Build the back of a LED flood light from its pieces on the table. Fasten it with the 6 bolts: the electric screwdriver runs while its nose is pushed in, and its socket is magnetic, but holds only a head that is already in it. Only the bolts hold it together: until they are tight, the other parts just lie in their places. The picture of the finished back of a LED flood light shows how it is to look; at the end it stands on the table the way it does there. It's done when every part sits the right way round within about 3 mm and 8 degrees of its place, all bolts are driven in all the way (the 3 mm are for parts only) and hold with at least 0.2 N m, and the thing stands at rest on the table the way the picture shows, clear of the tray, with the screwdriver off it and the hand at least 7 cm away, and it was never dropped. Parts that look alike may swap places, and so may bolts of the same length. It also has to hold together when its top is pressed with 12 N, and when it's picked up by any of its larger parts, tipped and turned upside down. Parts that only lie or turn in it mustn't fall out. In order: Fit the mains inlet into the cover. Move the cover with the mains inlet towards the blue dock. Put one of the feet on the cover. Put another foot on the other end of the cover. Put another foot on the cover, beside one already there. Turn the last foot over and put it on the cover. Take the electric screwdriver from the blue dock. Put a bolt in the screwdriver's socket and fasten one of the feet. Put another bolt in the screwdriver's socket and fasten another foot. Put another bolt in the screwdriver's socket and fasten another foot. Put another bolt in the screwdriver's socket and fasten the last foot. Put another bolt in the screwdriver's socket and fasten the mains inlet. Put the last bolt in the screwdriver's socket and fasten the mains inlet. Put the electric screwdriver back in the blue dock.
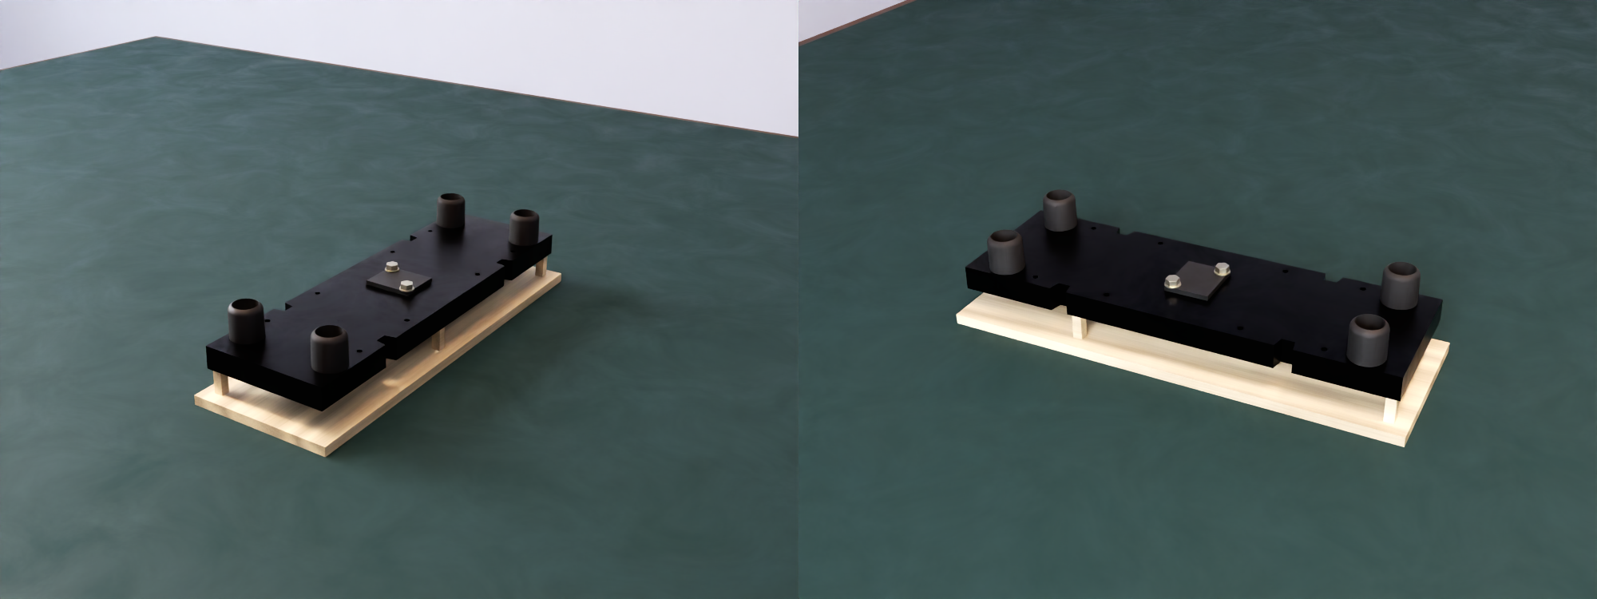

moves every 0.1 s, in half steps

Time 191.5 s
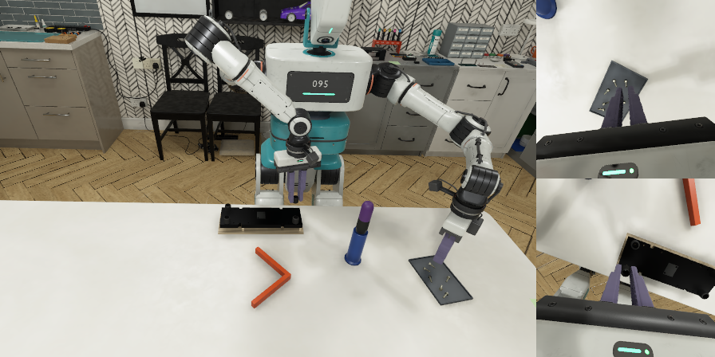C535 R527659448502600501402502479019e466544450 L625670398498600499568502573012e656606466

R494544508498514512500 L500524500
R498536504e517524485
R500520502 L496502500498500502495
hold
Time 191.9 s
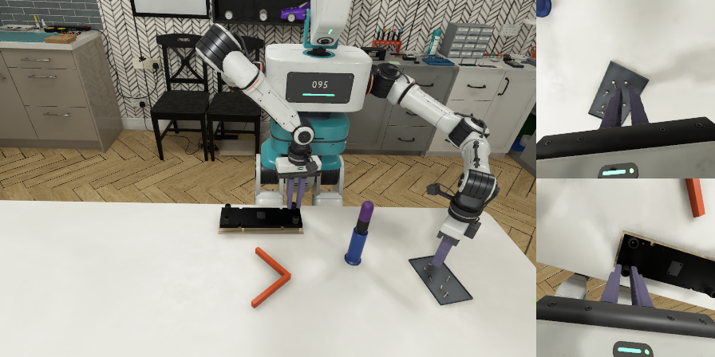C535 R526665449498600501401498483019e473548447 L625671398498600498568503573015e656608466

L500500502500500500500
L500500502502500500505
L500500500
L500500498500500500500
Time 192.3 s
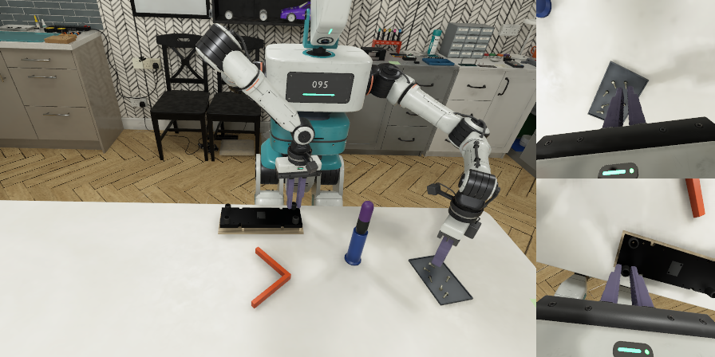C535 R526665449498600501401499483019e473548447 L625671398498600499568502573010e656608466

hold
hold
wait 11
R500504500
R498508498
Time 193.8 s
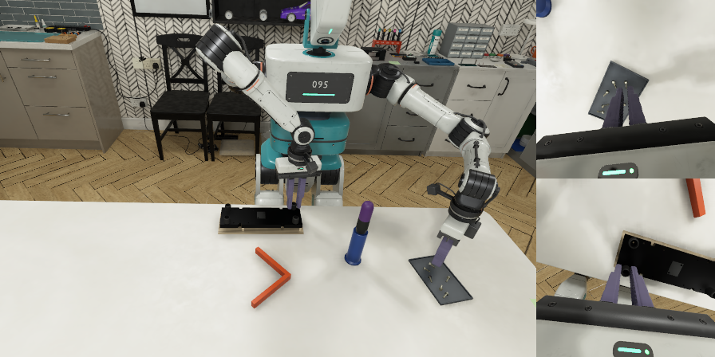C535 R526666449498600501401499483019e473548447 L625671398498600498568503573010e656608466

R498510498e494514494
R500508500e490518492
R502506500e490518492
R502506500
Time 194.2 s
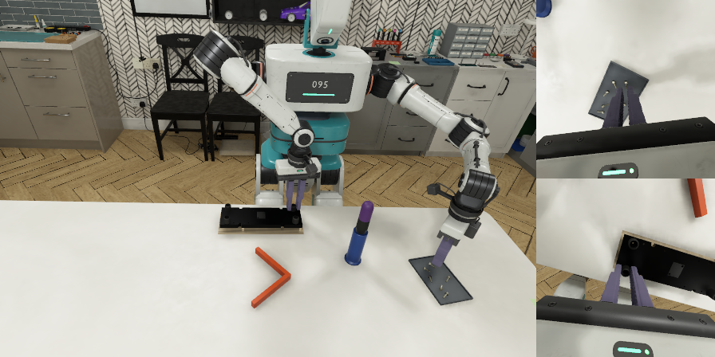C535 R526667449498600501401498483019e471551445 L625671398498600498568503573010e656608466

R502506500500502498500e494510496
R500500500500500500500
R500500500500500500500
hold
hold
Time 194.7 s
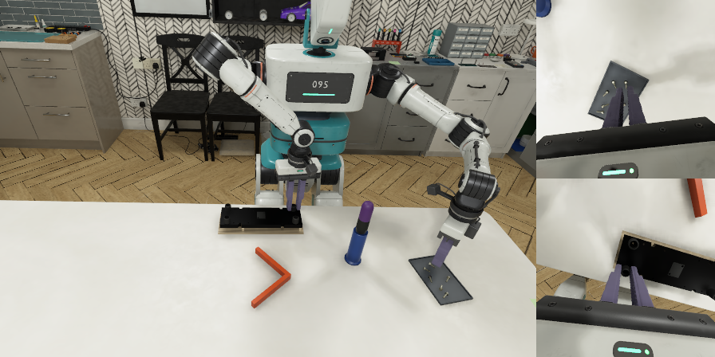C535 R526667449498600501401498484019e471552445 L625672398498600498568503573010e656608466

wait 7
R500500500500500500514
R500500500500500498512
hold
hold
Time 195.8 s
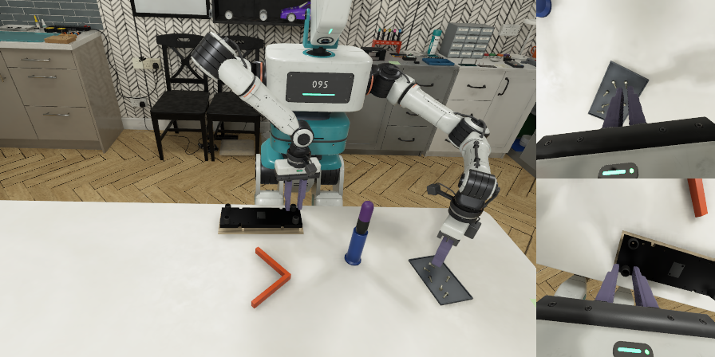C535 R526667449499600501401499484033e470552445 L625671398498600498568503573010e656608466

hold
hold
hold
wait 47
R500494500
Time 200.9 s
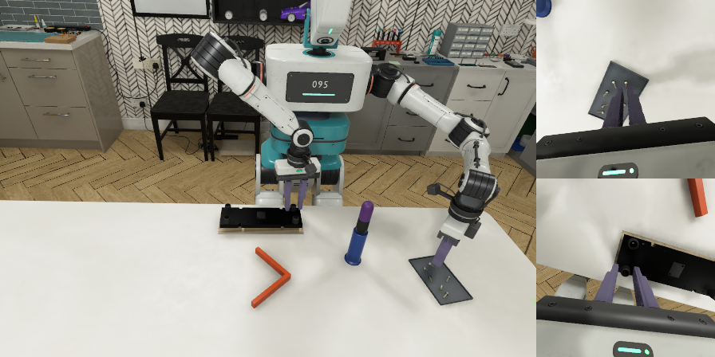C535 R526667449499600501401499484031e470552445 L625671398498600498568503573010e656608466

R502480500
R502462498
R504444496500498500500e485468522
R512434486500492500506
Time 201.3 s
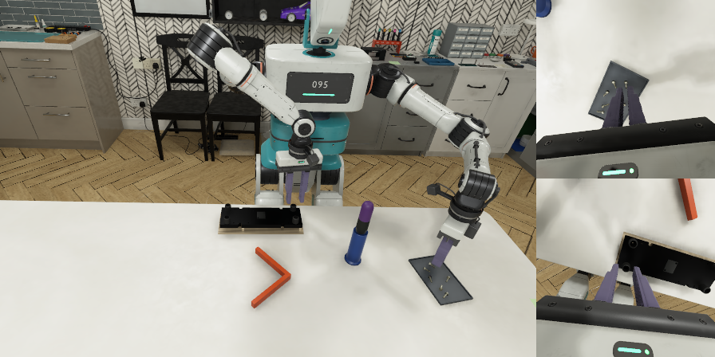C535 R526659448499600501401499483031e467548448 L625672398498600498568502573010e656608466

R529432469500480502500
R546436451500468502512
R554442444500462500500
R554444442500460500506
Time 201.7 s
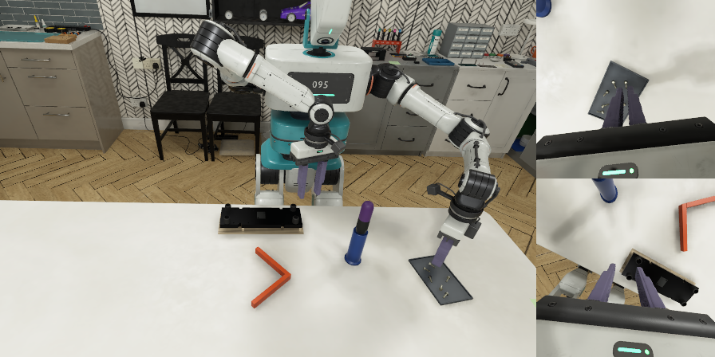C535 R536644437498600500409499460049e469546448 L625671398498600498568502573010e656608466

R554444444500460500500
R556446444500460500506
R556446444500458500500
R556448444500458500507
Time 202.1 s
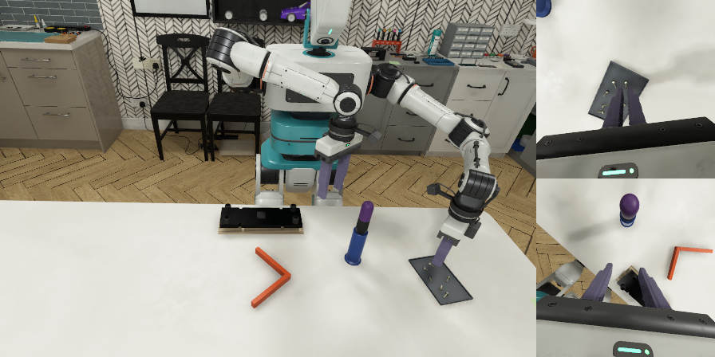C535 R547633426498600500423499436055e478549446 L625671398498600498568502573010e656608466

R558448444498460498500
R560446444498460498506
R560442444498460500500
R556450446498462500504
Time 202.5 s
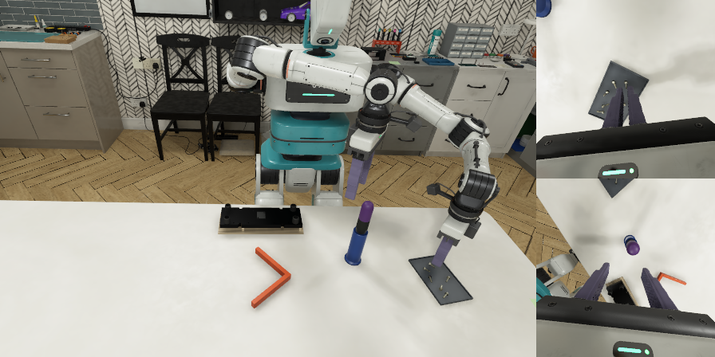C535 R559621414498600500445499416068e492552445 L625671398498600498568502573010e656608466

R546470453498468500500
R531494467498478500500
R515514482
R504520494
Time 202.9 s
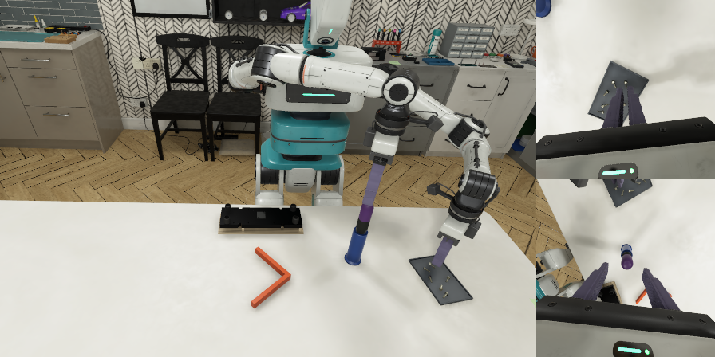C535 R566619407498600499460499408072e503557445 L625671398498600498568502573010e656608466

R500512498
hold
R500500500500500500500
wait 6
R500504498
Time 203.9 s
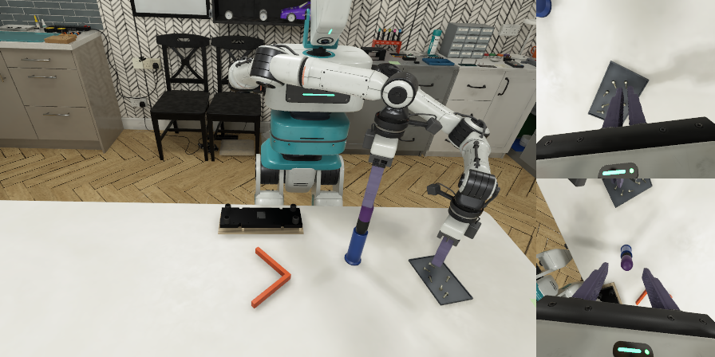C535 R566620407498600499460498408072e503557445 L625671398498600498568503573010e656608466

R502516496
R504532496500500500493
R504550498
R502562498500500500485
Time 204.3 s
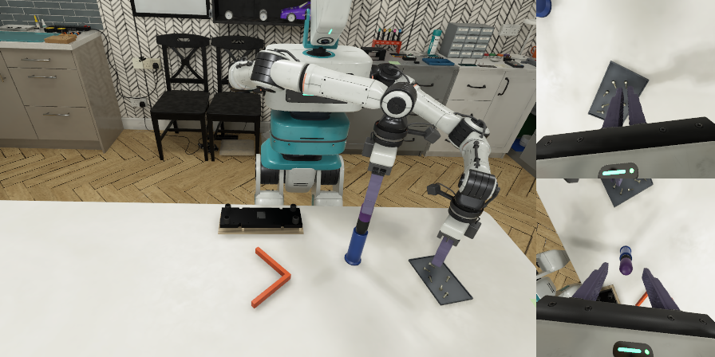C535 R567625406498600499460498408072e504560444 L625671398498600498568503573010e656608466

R500568496
R500568496500500498495
R500562500
R498550500
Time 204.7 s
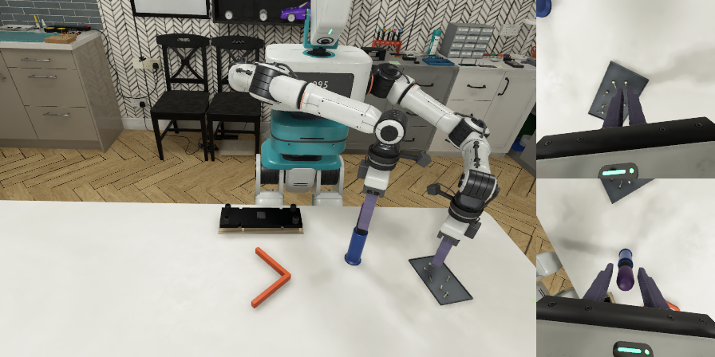C535 R567641405499600499460499408052e503567442 L625671398498600498568503573010e656608466

R498534500e500508498
R498520500
hold
R500504500
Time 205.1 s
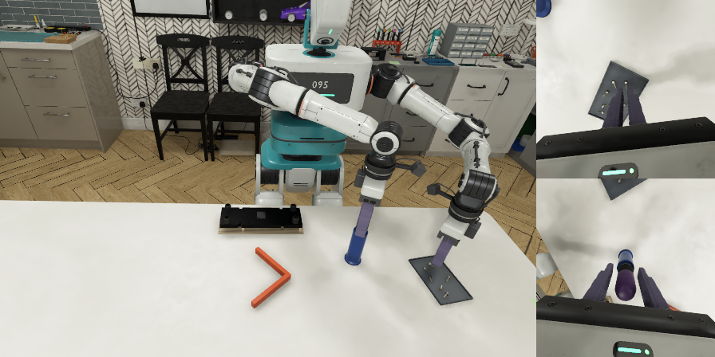C535 R566646406499600499460499408052e503568441 L625671398498600498568503573010e656608466

R500500500500500500460
R500500500500500500460
R500500500500500500460
R500500500500500500460
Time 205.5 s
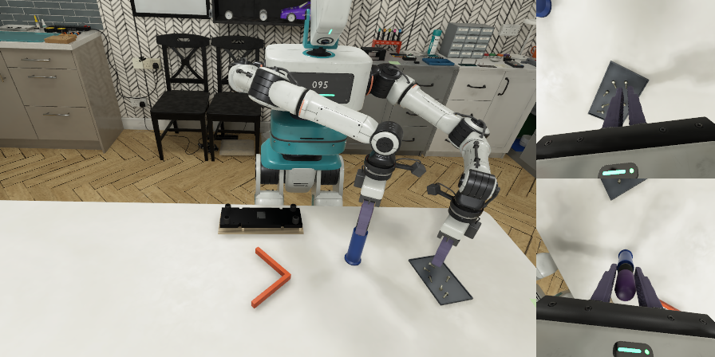C535 R566646406499600499460499408038e503569441 L625671398498600498568503573010e656608466

R500500500500500502490
R500500500500500500490
R500500500500500500490
hold
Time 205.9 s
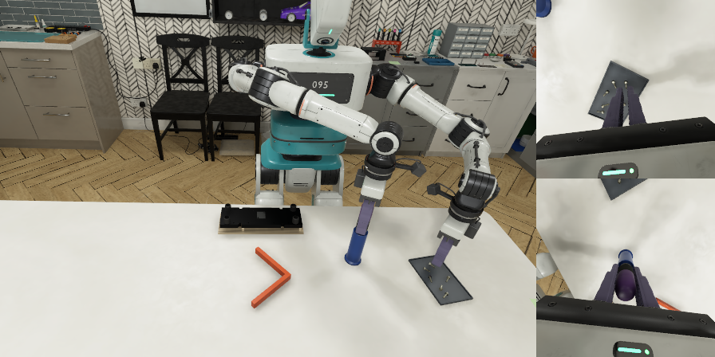C535 R567646406499600499460499408031e503569441 L625671398498600498568503573010e656608466

hold
hold
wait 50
L500502500500502500500
L500506500500506500500
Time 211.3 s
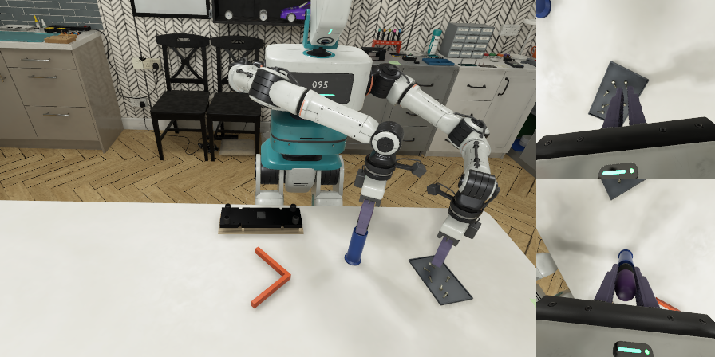C535 R567646406498600499460499408031e503569441 L625672398498600498569503572010e656608466

L502510500500508500500
L502512498500508500500
L502512498500508500500
L500512500500506500500
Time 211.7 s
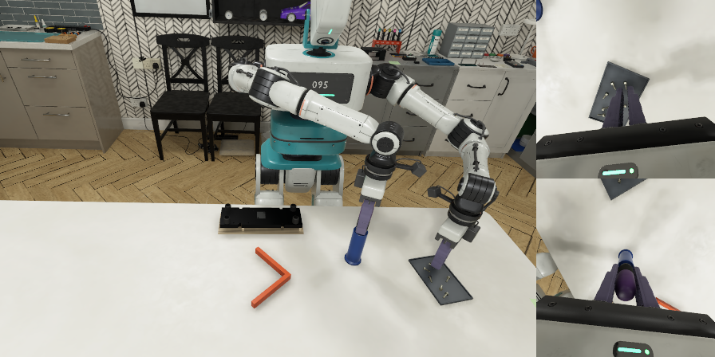C535 R567646406498600499460499408031e503569441 L626674398498600499574502568010e656609466

L500510500500504500500
L500510498
L500510498
L500512500
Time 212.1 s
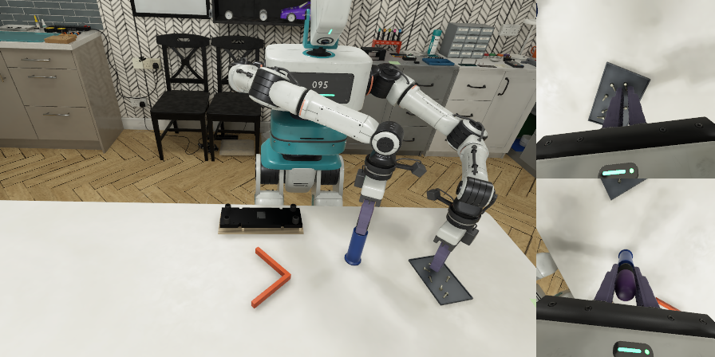C535 R567646406498600499460499408031e503569441 L625677398498600499574502567010e655610466

L500510500
L500510500
L500510500
hold
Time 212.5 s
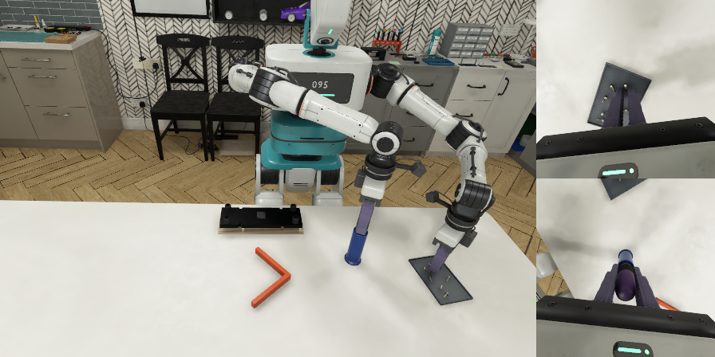C535 R567646406498600499460499408031e503569441 L625678398498600499574502567010e655610466

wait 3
L500504500500500500490
hold
hold
L500502500
hold
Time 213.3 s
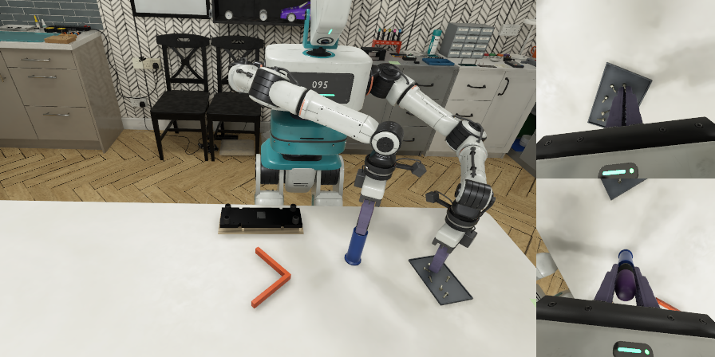C535 R567646406498600499460499408031e503569441 L625678398498600498574503567003e655611466

hold
hold
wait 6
R500492500 L502496500
R500480500 L502482500
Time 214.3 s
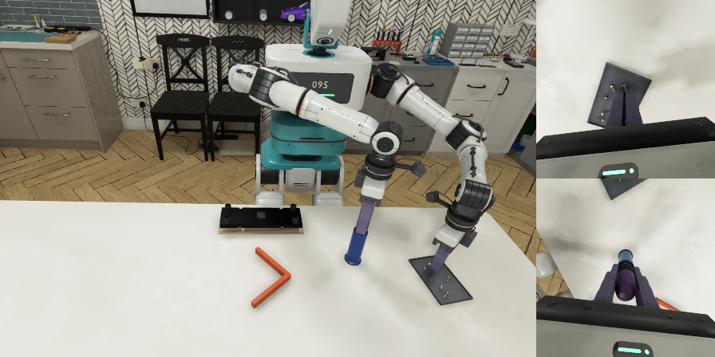C535 R567646406498600500460499408031e503568441 L626678398498600499574502567003e655610466

R500458500 L500456500
R500436500 L494432502498498502500
R502424500 L474432513498490512500
R504424500 L443452530495478528500
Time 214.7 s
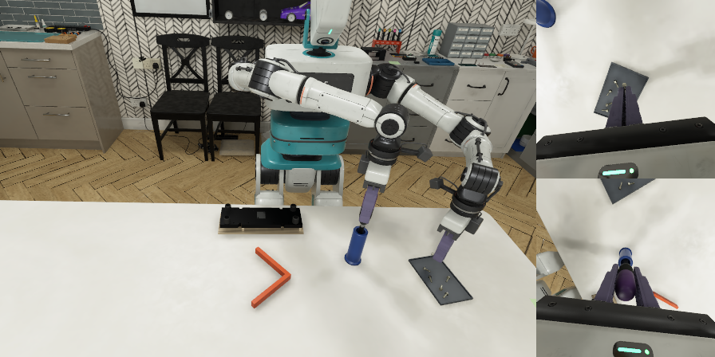C535 R567634406498600499460499408031e503563443 L623666399494600497572506569003e657607467

R502426500 L423476541493468540500e538506549
R502426500 L416492545494466546500
R500422500498494500500 L414500547498466548500
R500420500500482500500 L412500549500466550500
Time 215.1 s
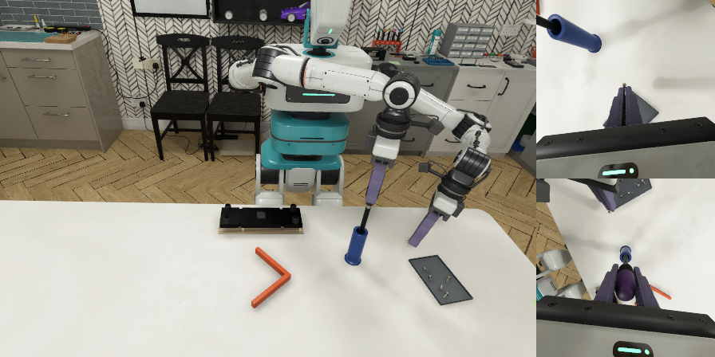C535 R567618406498600499462498408031e505557446 L606664409466593488548528583003e665610479

R492434510500460500500 L410498549502466550500
R481466525500436500500 L412496547506468552500
R467492539500420500500 L412498547508470552500
R460504547502414500500 L416498549510472552500
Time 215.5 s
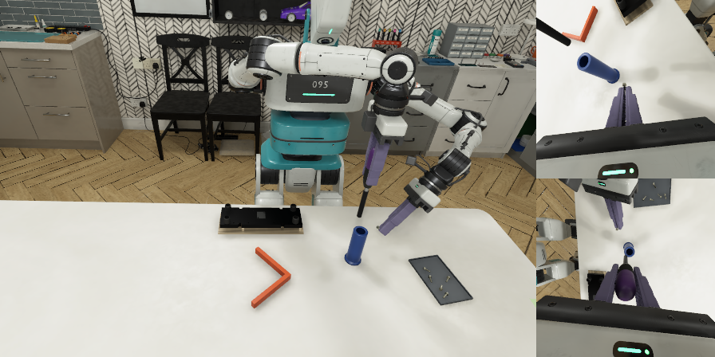C535 R564609409499600498497498400031e498552446 L590663418441578480518537591003e670613492

R460506549502412500500 L416498549512474552500
R462506551502412500500e440496494 L416496547514478554500
R462508549502414502500 L414496549514480554500
R460508551500414502500 L414494549516482553500
